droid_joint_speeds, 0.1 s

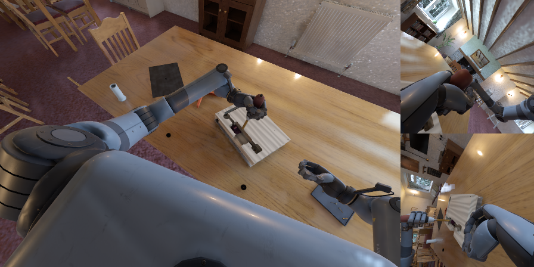R joints -28 37 17 110 113 -74 36, 365 -288 124, -8 100 5, 81 10 -58, 0, tips 18 40 108, 24 50 108, 6 44 72, -13 41 64. L joints 37 23 -34 82 128 -80 10, 432 -77 246, -91 -42 1, -42 91 0, 0, tips 38 -59 105, 24 -37 70, 6 -36 69, -12 -32 64. Torso joints 672. Base. Head 21 62. Camera 110 23 647, 44 17 -88, 36 -93 0

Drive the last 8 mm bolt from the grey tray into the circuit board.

[0.00, 0.00, 0.00, 0.00, 0.00, 0.00, 0.00, 1.00, 0.000, 0.000, 0.000, 0.000, 0.000, 0.000, 0.000, 0.000, 0.000, 0.000, 0.000, 0.000, 0.00, -0.01, 0.00, -0.03, -0.01, -0.01, -0.02, 1.00, 0.000, 0.000, 0.000, 0.000, 0.000, 0.000, 0.000, 0.000, 0.000, 0.000, 0.000, 0.000, 0.000, 0.000, 0.000, 0.00, 0.00, 0.00]
